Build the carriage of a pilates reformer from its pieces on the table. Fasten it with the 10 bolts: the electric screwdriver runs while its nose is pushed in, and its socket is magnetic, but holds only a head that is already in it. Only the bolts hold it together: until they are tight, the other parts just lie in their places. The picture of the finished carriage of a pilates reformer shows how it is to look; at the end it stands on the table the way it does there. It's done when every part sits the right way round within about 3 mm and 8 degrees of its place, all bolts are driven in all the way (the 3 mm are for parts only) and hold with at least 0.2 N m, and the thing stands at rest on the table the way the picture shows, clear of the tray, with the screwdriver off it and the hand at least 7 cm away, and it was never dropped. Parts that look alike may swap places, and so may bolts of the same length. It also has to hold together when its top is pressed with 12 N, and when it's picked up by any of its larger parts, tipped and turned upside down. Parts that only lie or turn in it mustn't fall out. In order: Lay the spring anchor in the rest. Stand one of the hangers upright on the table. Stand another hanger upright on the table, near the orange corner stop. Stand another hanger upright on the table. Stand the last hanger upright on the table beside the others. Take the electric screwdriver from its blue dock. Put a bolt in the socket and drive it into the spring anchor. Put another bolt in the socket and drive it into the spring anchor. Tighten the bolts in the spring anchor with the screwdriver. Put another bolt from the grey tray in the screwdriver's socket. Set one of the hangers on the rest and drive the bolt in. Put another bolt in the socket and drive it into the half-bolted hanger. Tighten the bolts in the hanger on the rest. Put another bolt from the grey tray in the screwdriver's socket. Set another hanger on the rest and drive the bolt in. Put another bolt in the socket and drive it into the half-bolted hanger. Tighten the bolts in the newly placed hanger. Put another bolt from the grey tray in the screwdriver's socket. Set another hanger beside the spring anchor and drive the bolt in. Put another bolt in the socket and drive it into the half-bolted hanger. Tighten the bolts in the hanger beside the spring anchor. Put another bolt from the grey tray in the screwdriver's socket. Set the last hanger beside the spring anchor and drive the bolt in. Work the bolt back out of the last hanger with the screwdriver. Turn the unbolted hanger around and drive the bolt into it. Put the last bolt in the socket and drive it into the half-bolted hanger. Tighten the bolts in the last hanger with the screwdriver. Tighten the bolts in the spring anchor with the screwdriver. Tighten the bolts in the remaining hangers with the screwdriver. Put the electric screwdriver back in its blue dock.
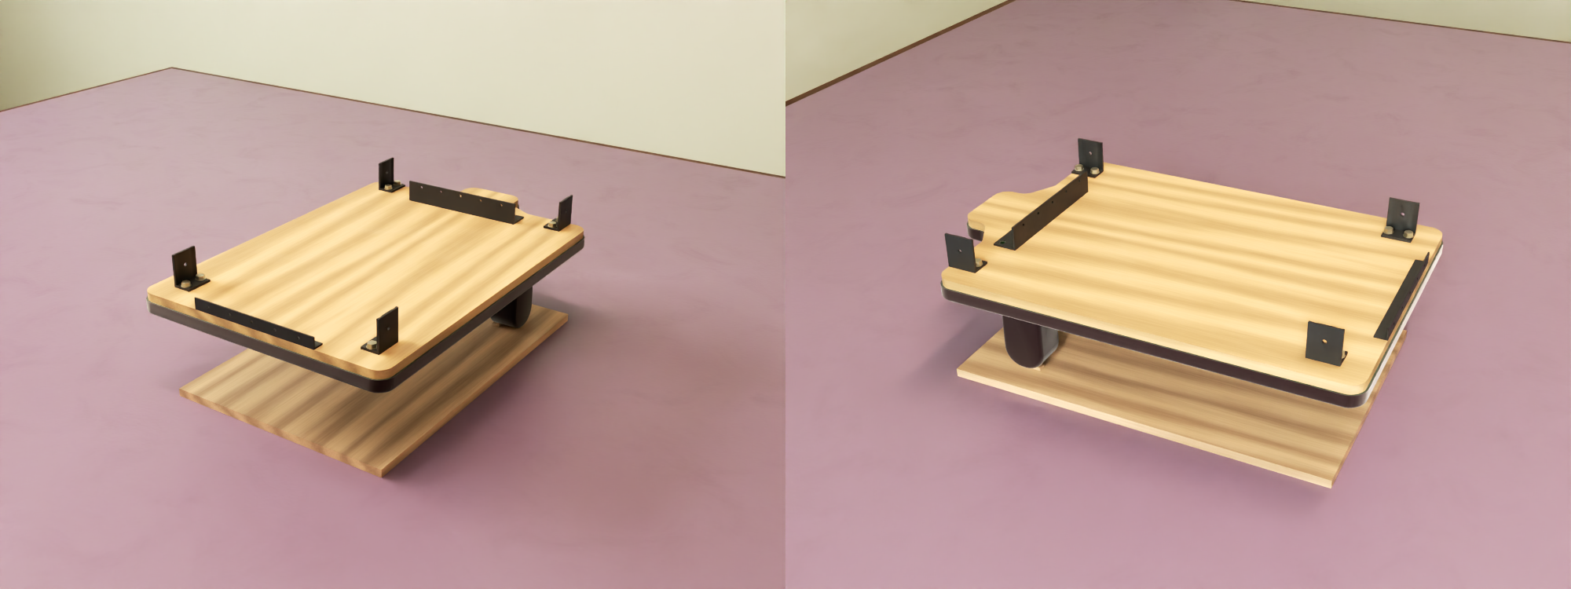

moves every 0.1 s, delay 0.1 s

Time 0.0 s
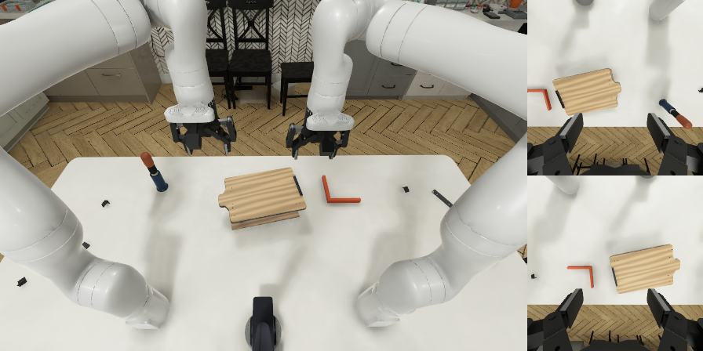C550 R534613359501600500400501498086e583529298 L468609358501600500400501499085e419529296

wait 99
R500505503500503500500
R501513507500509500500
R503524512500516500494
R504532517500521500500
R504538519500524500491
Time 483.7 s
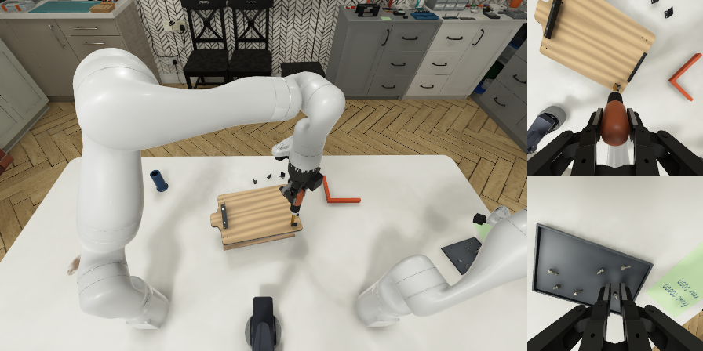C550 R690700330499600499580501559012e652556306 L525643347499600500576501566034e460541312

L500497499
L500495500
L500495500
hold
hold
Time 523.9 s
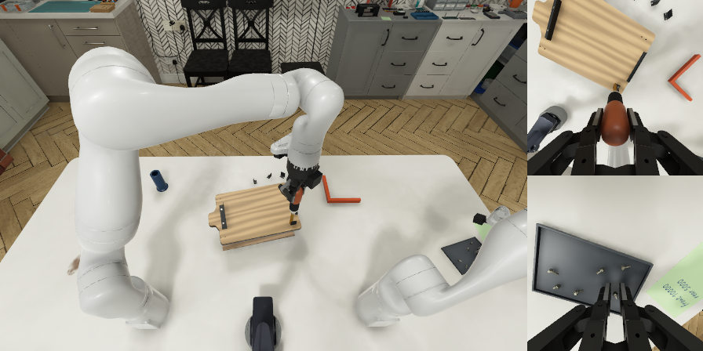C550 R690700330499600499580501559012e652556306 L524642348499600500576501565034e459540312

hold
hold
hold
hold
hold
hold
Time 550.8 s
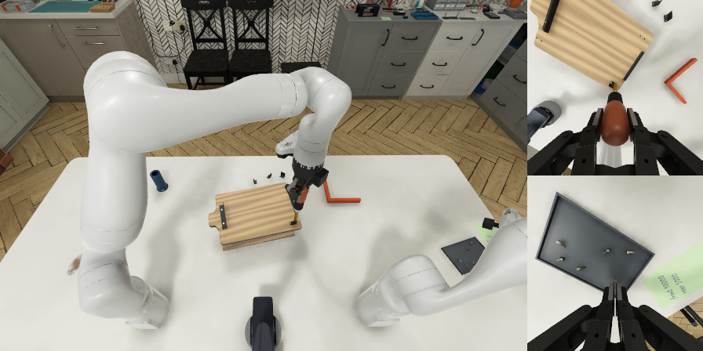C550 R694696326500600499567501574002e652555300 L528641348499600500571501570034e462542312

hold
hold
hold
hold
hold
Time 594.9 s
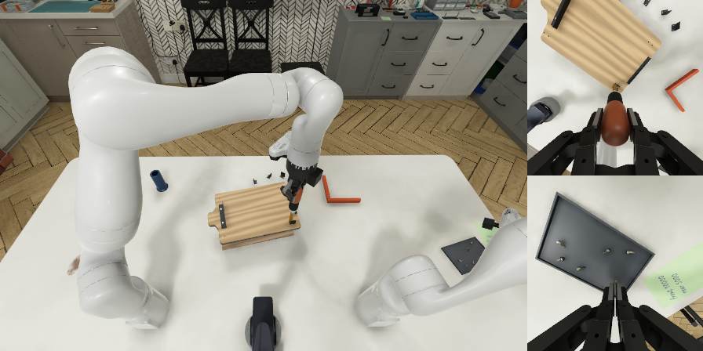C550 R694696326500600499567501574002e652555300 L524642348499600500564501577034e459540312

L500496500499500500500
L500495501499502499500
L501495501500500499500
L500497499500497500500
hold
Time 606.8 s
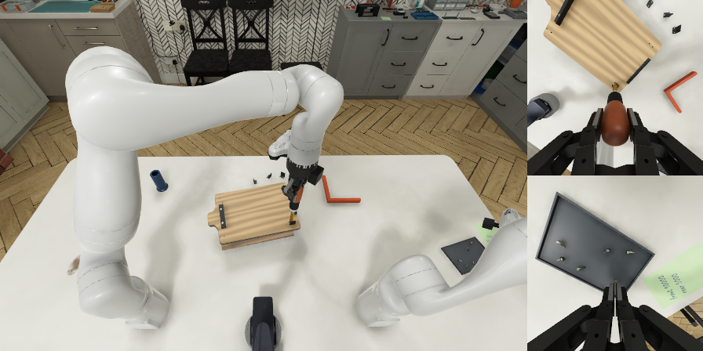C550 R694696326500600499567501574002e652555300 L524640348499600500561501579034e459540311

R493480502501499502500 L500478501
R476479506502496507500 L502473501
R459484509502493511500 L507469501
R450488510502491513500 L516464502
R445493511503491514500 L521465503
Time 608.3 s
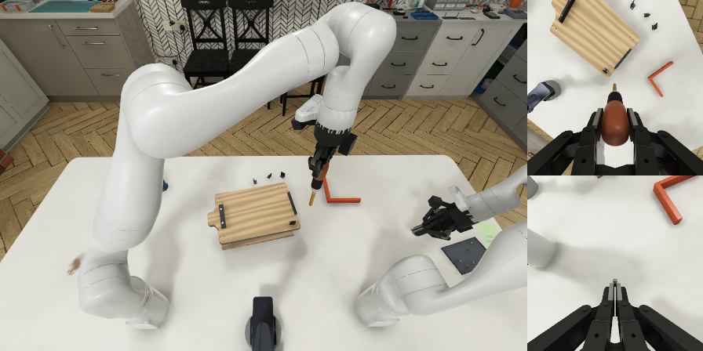C550 R626680340443582498525519595002e650553296 L538617350499600500561501579034e470546315

R445490510503491515500
R445491510503491515500e513516519
R444492510503491515500
R444493510504490515500
R445493510503491514500
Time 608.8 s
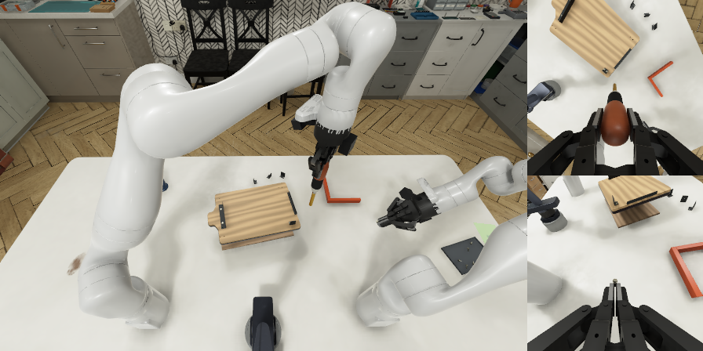C550 R596675345424564491503518598002e657561305 L538617350499600500561501579034e470546315

R446493511503491514500
R445492511503491515500
R444492510503491515500
R445493509503491514500
R447493508503491514500
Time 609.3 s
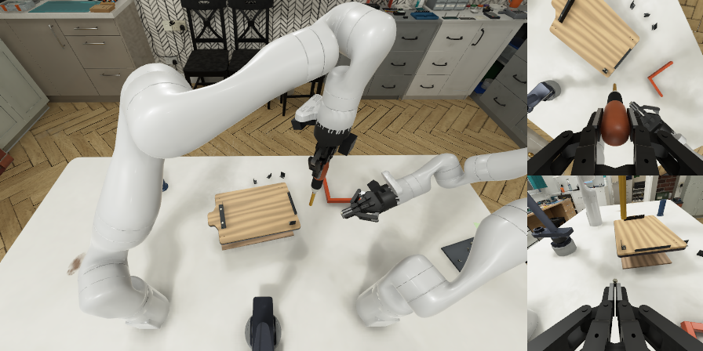C550 R567671351412543478481510598002e664578324 L538617350499600500561501579034e470546315

R451493508503492514500
R459492507503493512500
R473490506502496508500e493517522
R486490504
R496495503501500501500
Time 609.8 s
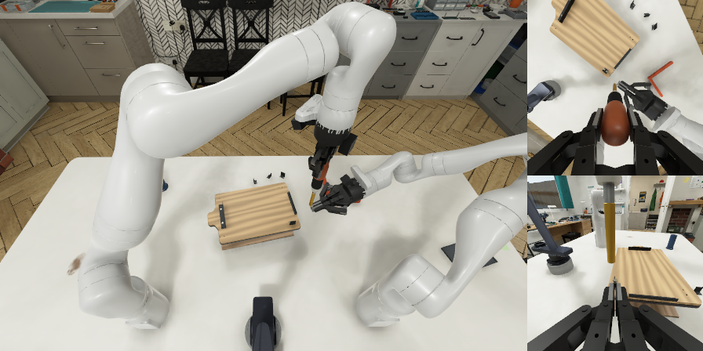C550 R544666354409525467466500594002e663595344 L538617350499600500561501579034e470546315

R499499501
hold
hold
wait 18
L500501502
L501504506
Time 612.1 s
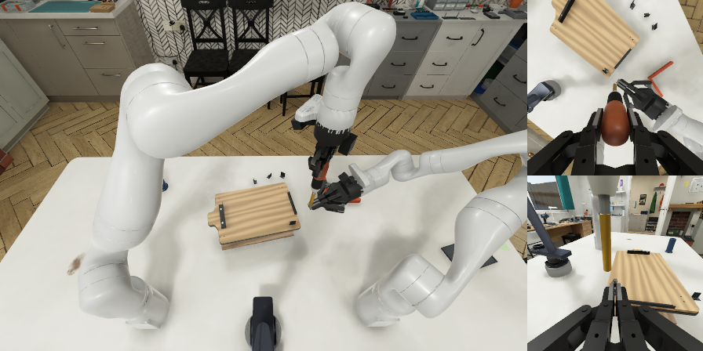C550 R542665355409524467466499594002e662595345 L538617350499600500561501579034e470546315

L501506507
L501507506
L501505503501506500500
L500504502501515500500
L500501500500521500500
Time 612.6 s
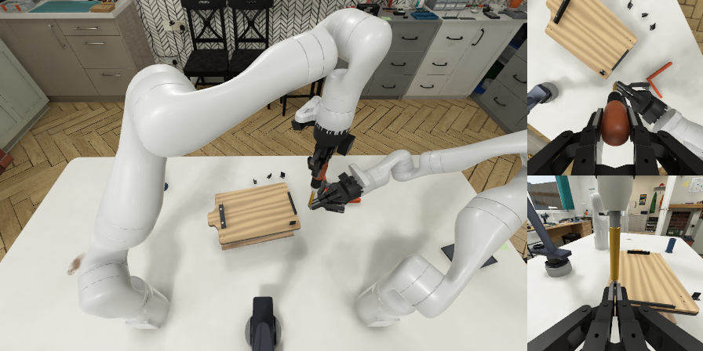C550 R542665355409524467466499594002e663595345 L538620353499600500563501577034e471547316

R500499500 L500500499500523500500
L501501499500523500500
L501501500500523500500
L500501501500523500500
L500501500500523500500
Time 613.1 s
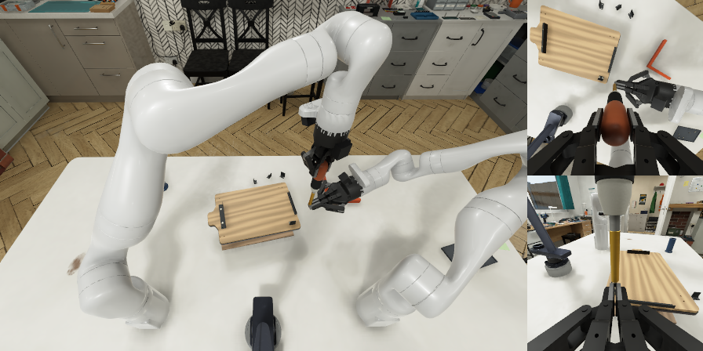C550 R542665355409524467466499594002e662595345 L538620353499600501587501549034e470547318

L500500500500523500500
L500500500500523500500
L500500500500523499500
L500500499500524499500
L501500499500524500500
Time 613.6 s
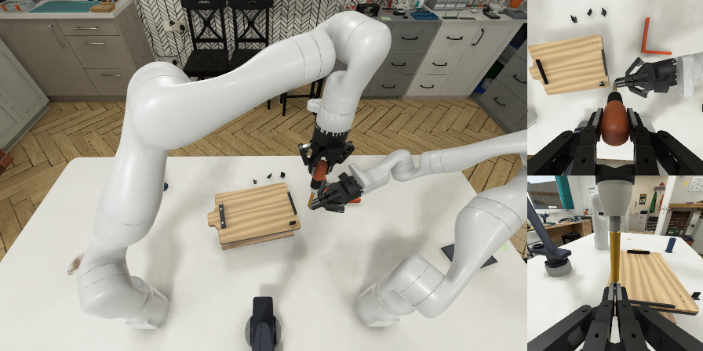C550 R542665355409524467466499594002e662595344 L538621354499600500600501503034e468548320

L501500500500523500500
L501499500500523500500
L500499500500523499500
L500499500500523499500
L500499500500523499500
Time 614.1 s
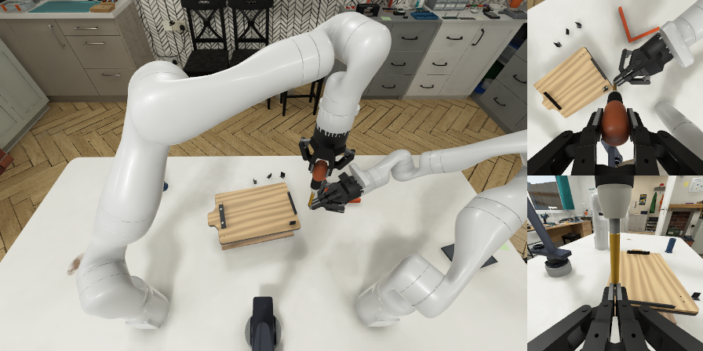C550 R542665355409524467466499594002e662595344 L539621354499600501592501460034e468548322

L500499500500514500500
L500499500500500500500
L500499499500494500500
hold
L500499499501499500500
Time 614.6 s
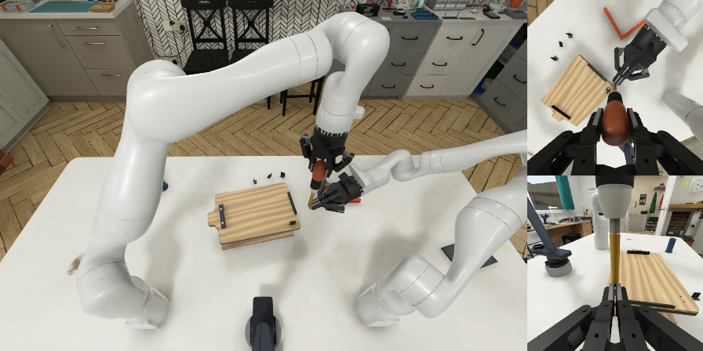C550 R542665355409524467466499594002e662595344 L539621354500600500583501445034e467548323

hold
hold
hold
hold
hold
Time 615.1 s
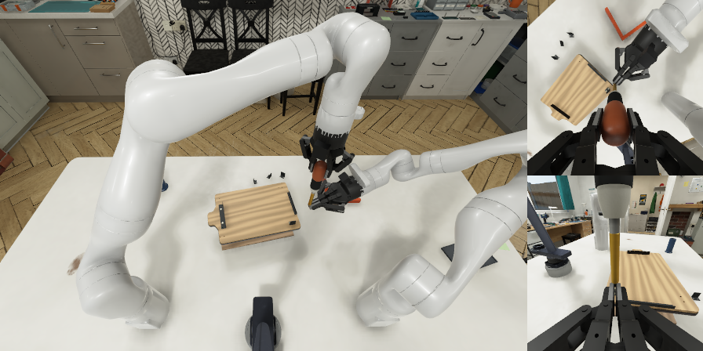C550 R542665355409524467466499594002e662595345 L539621354500600501584501446034e467548322

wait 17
R500501500500500500514
R500501500500500500507
hold
hold
R502499501 L500497500
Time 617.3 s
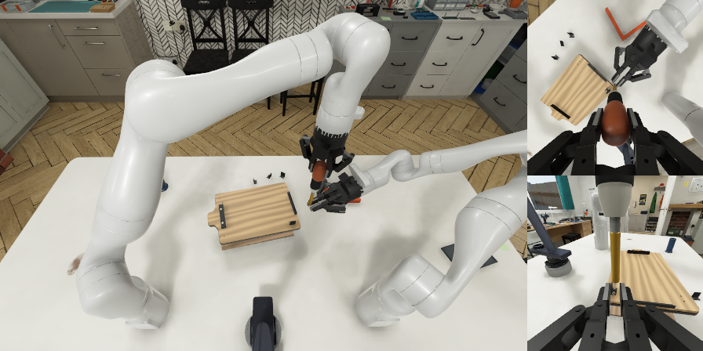C550 R542665355409524467466499594013e663595345 L539621354500600501584501447034e467548322

R510498504 L498491501
R514498510499502497500 L491487503
R508503523498506489500 L474490510
R497507534498510481500 L459496517
R489510541498513476500 L452499521
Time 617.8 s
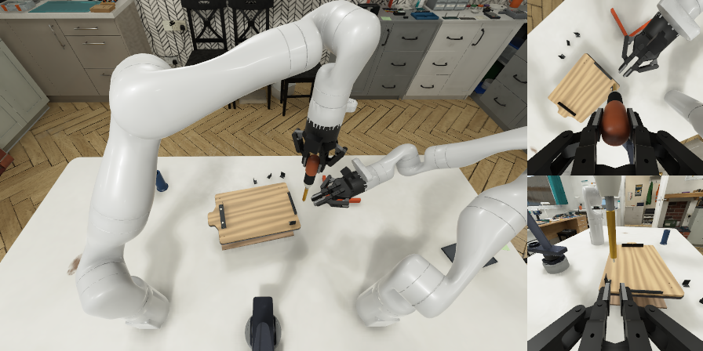C550 R546666362410533472472504596013e661590343 L531617357500600502584501446034e463546322

R484512541497515473500 L450499520
R483513539497515474500 L448499522
R484512536498514476500 L448499522
R486511533499512478500 L448498521
R486509529499511480500 L449498520
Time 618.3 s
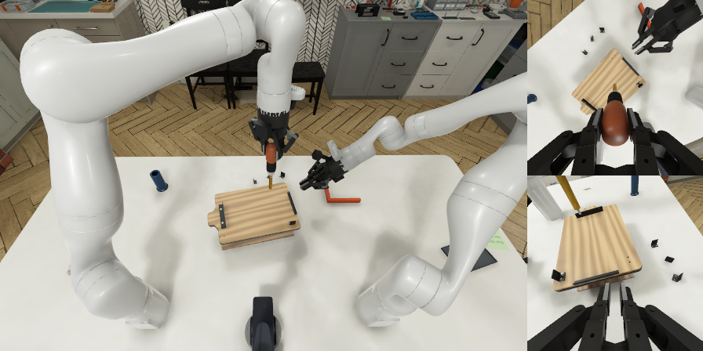C550 R538672382428569489501516599013e633563347 L504617368500600501584501446034e444537320

R488508526499510482500 L450499521
R489507524499509483500 L450500520
R491507523499509484500 L449500521
R492506522499508485500 L450499521
R493506522499508485500 L451500520
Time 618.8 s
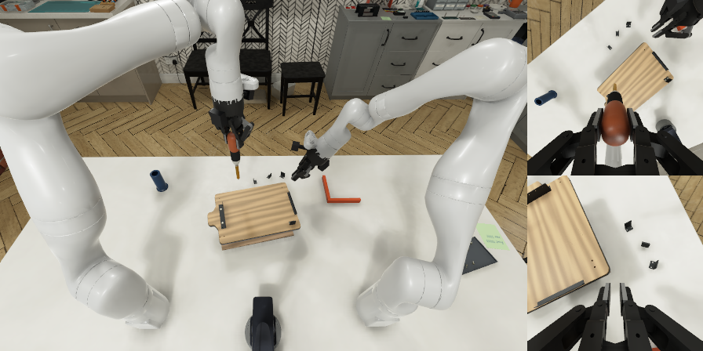C550 R533676394449586496521516596013e602551350 L480617378500600501584501446034e431533315

R492506522499507485500 L456499519
R492508521499507485500 L467499514
R492509522499508485504 L480499508
R491510522499508484500 L491499503
R490510522499508483500 L497499501
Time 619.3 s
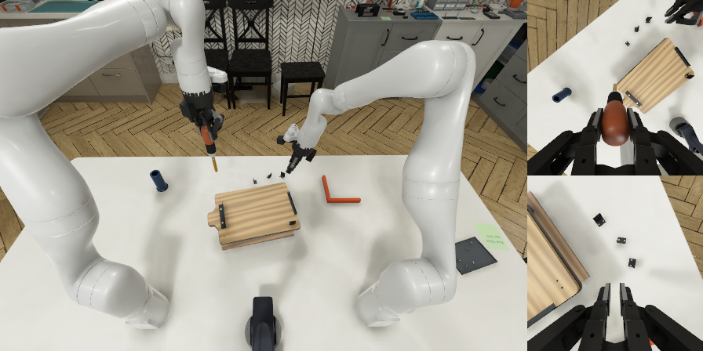C550 R529679406473596499538511592013e577552352 L460617386500600501584500446034e425533315

R490512524499509482496
R492515523499509483500
R495518514499505489500
R498518505
R501512501500501499500
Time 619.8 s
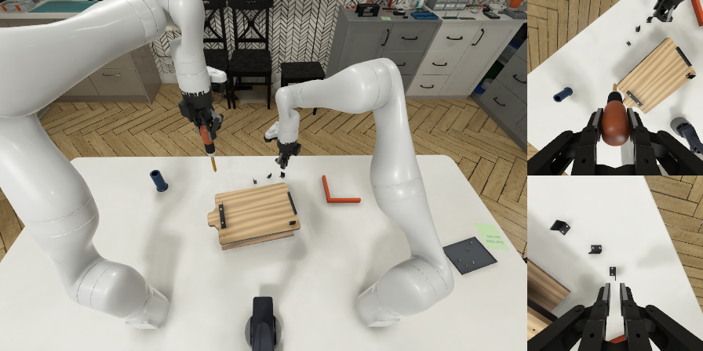C550 R524686418500600499552501585014e553563358 L459617386500600501585501447034e425533315

R500504500
hold
hold
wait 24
R500503500
R499512501500499500500
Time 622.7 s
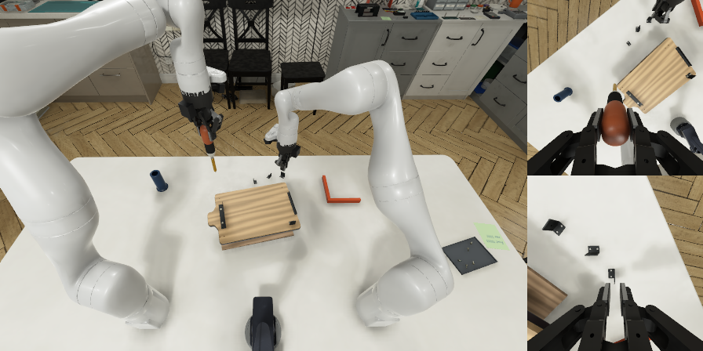C550 R524688418500600499553501585014e552565359 L459617386500600501585501447034e425533315

R499519500
R499519500
R500512500
R500509500
R501507499
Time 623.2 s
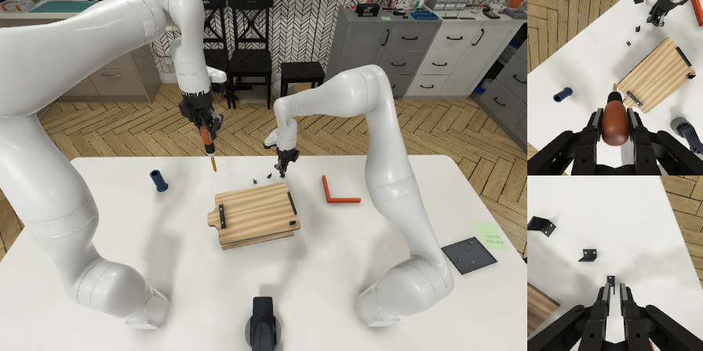C550 R523695418500600499552501585014e551568362 L459617386500600501584501447034e425533315

R500504500
R500503500
hold
hold
R500500500500500500486
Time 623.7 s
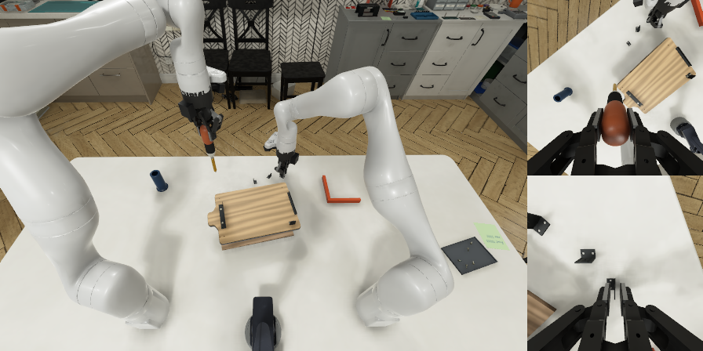C550 R524698418500600499552501585014e550569363 L459617386500600501585501447034e425533315

hold
hold
hold
R500500501
hold
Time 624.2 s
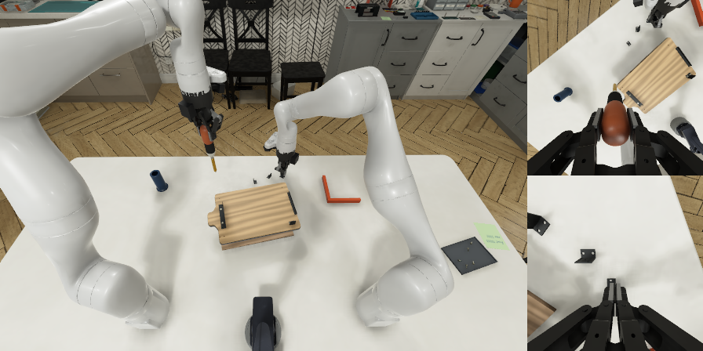C550 R524698418500600499552501585001e550569363 L459617386500600501584501447034e425533315

hold
hold
hold
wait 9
R500495500
R500488500
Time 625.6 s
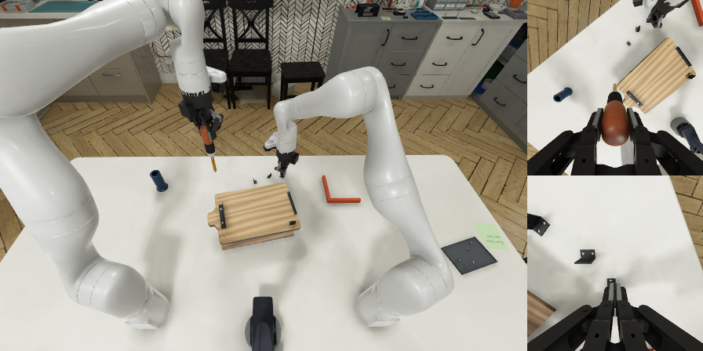C550 R524698418500600499552501585001e550569363 L459617386500600501584501447034e425533315

R499480500500499500500
R499477498500498500500
R499475491500493500500
R497472480500486499500
R495471471500479499500
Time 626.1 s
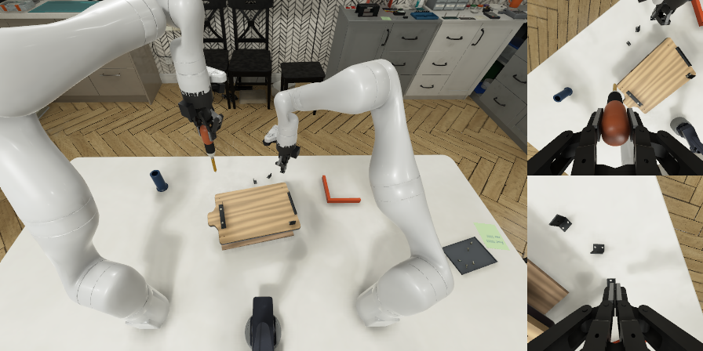C550 R523687415500600499545501589001e552564359 L459617386500600501585501447034e425533315

R493471464500474500500e507473472
R493473460499472500500
R492474459499471500500
R492479462500473499500
R493488467500476499500
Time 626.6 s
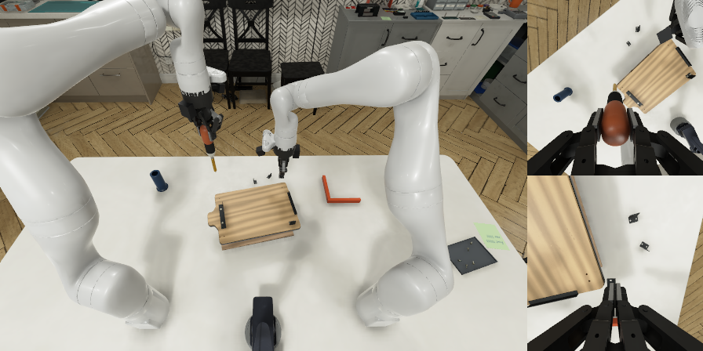C550 R519672396501600500498500600001e557550344 L459617386500600501585501447034e425533315

R495501476499483500500
R498510489
R501511497499499500500
hold
hold
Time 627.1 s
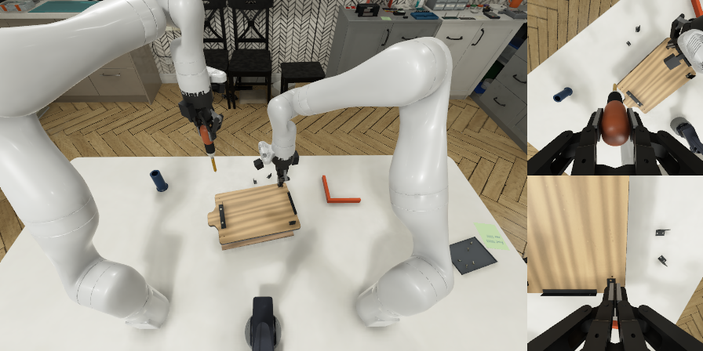C550 R518674387501600499478501598001e559547340 L459617386500600501585501447034e425533315

hold
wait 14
R500502500
R500506500501500499500
R501508500501500498500
R500507500
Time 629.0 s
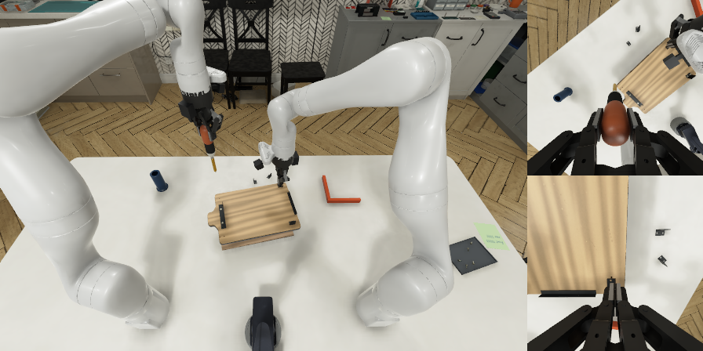C550 R518675388502600500478500598001e558547340 L459617386500600501584501447034e425533315

R500504501500500499500
R500504501
hold
hold
hold
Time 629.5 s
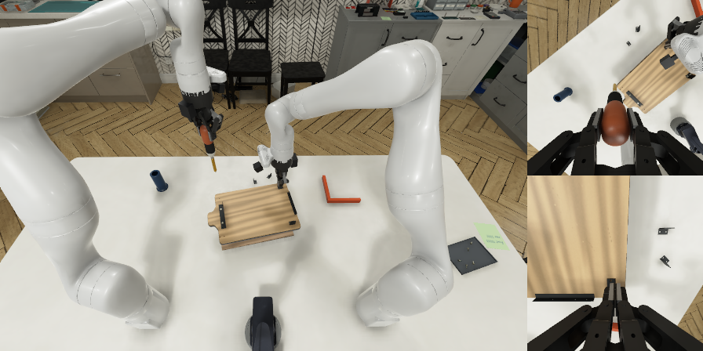C550 R518677388503600500478501598001e556548341 L459617386500600501585501447034e425533315

hold
hold
hold
hold
R500501500
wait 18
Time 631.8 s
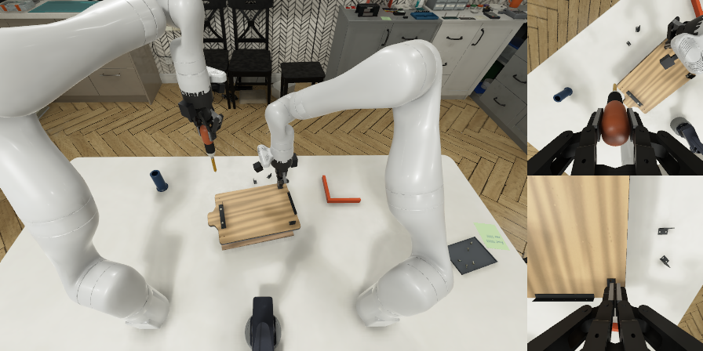C550 R517677388503600500478501598001e556548342 L459617386500600501584501447034e425533315

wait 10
R500501500500500500514
R500501500500500500507
hold
hold
R500497501 L502500500
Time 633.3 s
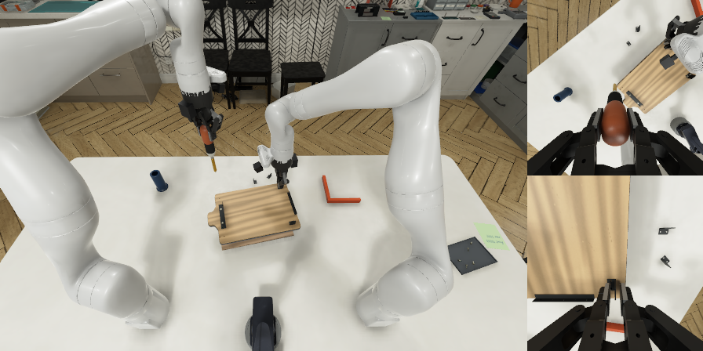C550 R518678388503600500478501598021e556548342 L459617386500600501584501447034e425533315

R499489501 L510501500
R502481500500501500500 L522503499
R511478497500504500500 L535506499
R523483493500508500500 L544508499
R536493487500513500500 L550508499
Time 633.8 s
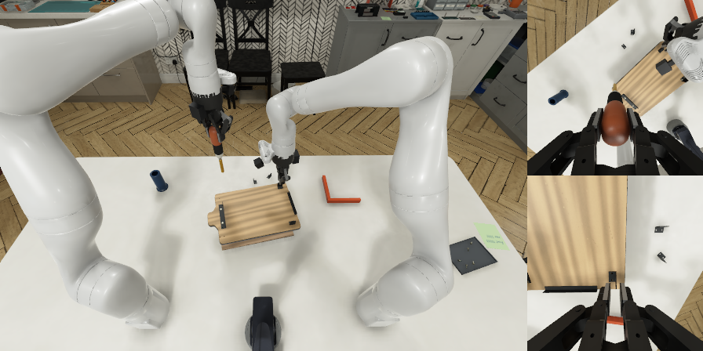C550 R518672388503600500479501598013e559545338 L466618386500600501585501447034e428534318

R545502483500516501500 L552508498
R550506482500517500500 L551508498
R550505482500518500500 L550508499
R550506481500518500500 L551508500500500499500
R551506482500518500500 L551510500
